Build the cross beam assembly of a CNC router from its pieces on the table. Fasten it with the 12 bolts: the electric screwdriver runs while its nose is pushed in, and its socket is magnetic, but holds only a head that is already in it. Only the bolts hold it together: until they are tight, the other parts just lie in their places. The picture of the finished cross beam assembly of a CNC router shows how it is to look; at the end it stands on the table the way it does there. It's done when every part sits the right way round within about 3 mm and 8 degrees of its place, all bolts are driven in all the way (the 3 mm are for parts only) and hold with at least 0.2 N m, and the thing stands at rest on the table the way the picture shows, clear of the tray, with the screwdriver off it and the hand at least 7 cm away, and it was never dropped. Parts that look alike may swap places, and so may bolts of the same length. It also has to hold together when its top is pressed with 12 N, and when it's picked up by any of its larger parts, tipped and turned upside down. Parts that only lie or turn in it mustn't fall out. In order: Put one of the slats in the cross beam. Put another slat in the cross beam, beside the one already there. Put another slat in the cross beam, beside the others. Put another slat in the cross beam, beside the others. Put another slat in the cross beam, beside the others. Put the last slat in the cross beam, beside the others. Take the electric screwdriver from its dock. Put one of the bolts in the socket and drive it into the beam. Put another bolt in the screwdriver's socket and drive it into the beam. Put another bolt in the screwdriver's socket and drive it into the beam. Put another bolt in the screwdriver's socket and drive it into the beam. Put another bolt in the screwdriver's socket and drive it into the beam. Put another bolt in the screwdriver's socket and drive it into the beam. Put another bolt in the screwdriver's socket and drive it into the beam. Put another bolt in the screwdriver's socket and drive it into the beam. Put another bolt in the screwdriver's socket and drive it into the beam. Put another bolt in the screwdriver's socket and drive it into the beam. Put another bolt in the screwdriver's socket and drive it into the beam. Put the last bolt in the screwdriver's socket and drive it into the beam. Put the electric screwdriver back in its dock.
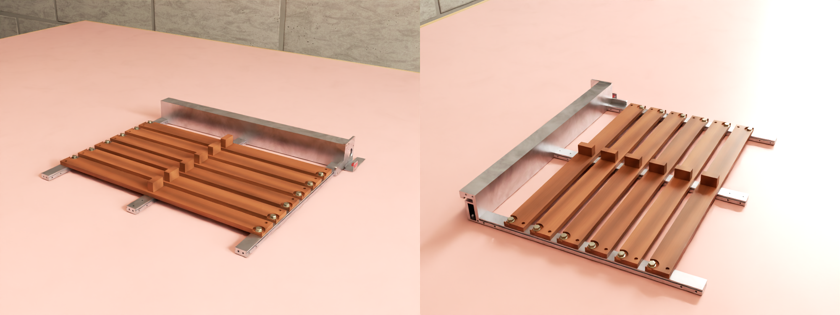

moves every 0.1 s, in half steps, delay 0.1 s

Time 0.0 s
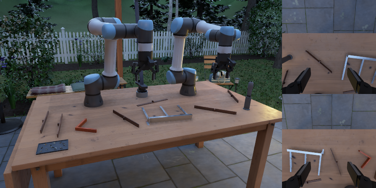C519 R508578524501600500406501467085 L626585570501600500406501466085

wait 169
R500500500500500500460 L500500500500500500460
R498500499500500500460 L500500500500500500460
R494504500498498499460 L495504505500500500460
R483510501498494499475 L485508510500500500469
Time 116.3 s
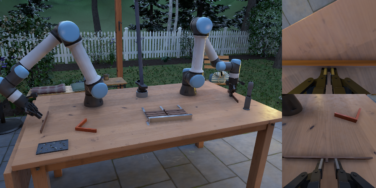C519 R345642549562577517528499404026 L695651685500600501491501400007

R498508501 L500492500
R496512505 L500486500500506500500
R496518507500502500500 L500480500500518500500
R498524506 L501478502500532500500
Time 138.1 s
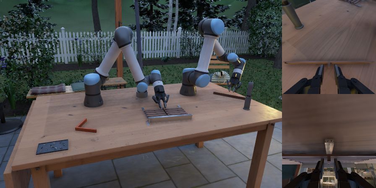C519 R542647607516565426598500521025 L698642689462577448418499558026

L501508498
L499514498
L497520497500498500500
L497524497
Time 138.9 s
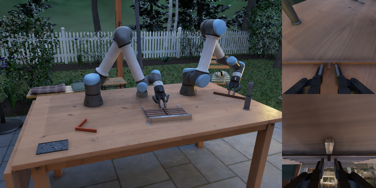C519 R542647607516565426598500521026 L697649688462577448418499557026

R494474507500502500500 L498506499
R487468501502508501500 L498502499
R472470488506516502500
R456478471508524502500 L500500500500500500474
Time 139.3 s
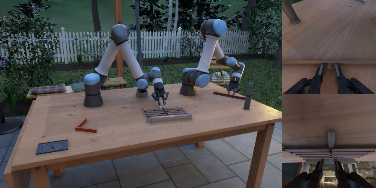C519 R539641608513566426598500518026 L696650687463577448418499557026

R442486454510532501500
R430490438512540501500
R422494430513546499500
R417496426513548499483
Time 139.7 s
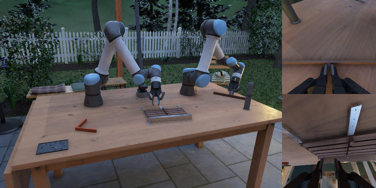C519 R526639597495571430600499492026 L697650687463577448418499557007

R417498426515548498500
R419498427515548498500
R420498423514548496500
R423496422512548495500
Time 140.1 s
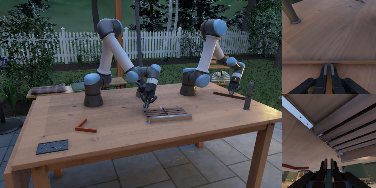C519 R508638581474578444591500458007 L697650687463577448418499557007

R422496424510548493500
R422496425510548493500
R420498423510548493500
R422498424509548492500
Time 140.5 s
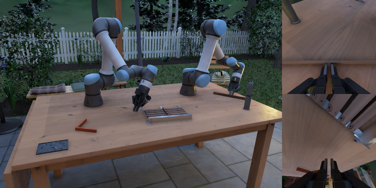C519 R491638565462584462571500429007 L697650687463577448418499557007

R422498424507548490500
R420500423507548490500
R423500426505546489500
R425498429505546489500
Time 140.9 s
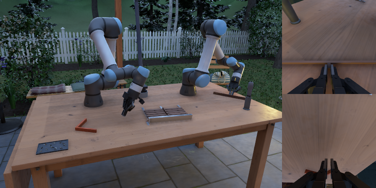C519 R474638548459589482541500409007 L697650687463577448418499557007

R423498428504546487500
R423500426501546488500
R425500427501546488500
R425498427499546487500
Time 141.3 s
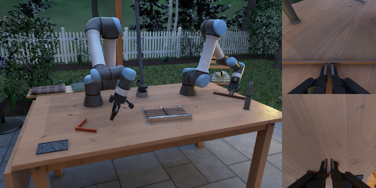C519 R458638533464593498507501400007 L697650687463577448418499557007

R427496427498546487500
R426498425498546487500
R426498425497546489500
R425500422495548488500
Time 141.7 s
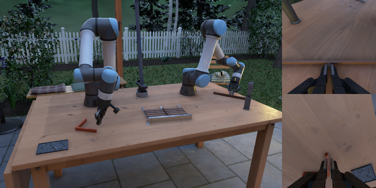C519 R442637516475597508472501404007 L697650687463577448418499557007

R426498423493546488500
R424500424493546490500
R424500424493546490500
R422500424490546491500
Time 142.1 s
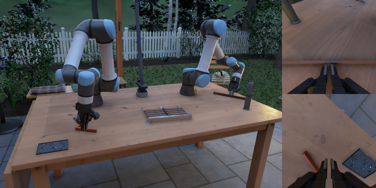C519 R425637499487599511440501420007 L697650687463577448418499557007

R422498424488546490500
R422498424488546492500
R425498427490544493500
R432502433489540495500
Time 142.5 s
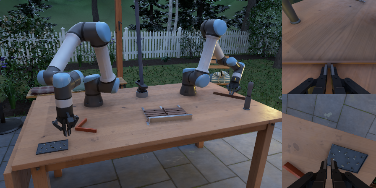C519 R408636483497600506417501445007 L697651687463577448418499557007

R445506447489532495500
R459510461492524498500
R476510474494514498500
R489510487496506499500
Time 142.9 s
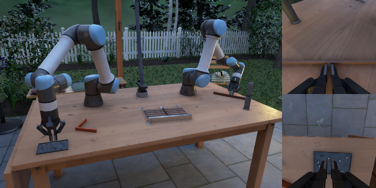C519 R397638472501600501406501465007 L697650687463577448418499557007

hold
R500502500
R500500500499500502500
R500500500
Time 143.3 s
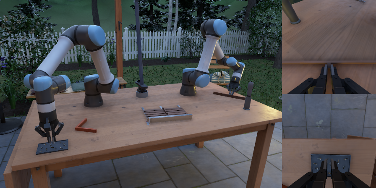C519 R396638471501600500406501466007 L697650687463577448418499557007

hold
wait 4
L500498500
L500496500
L500492500
